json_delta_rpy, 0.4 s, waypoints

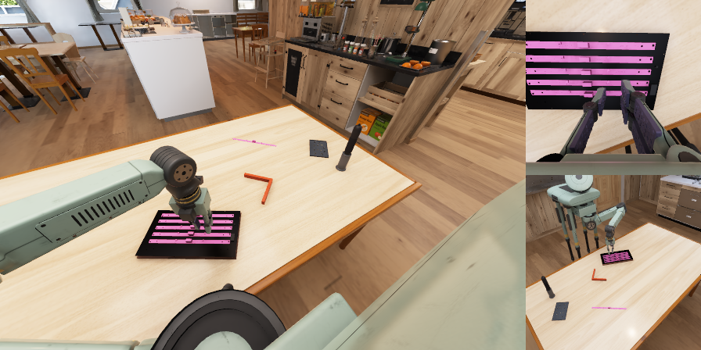R 556 -17 87, 1 -1 -100, -50 -86 0, 24. Base. Head -30 45. Camera 226 -40 579, 61 -35 -71, -50 -87 0

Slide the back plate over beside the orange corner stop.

{"arm": {"position": {"x": -1.4, "y": -89.7, "z": -2.7}, "rotation": {"roll": 0.5, "pitch": 0.4, "yaw": 0.0}}}
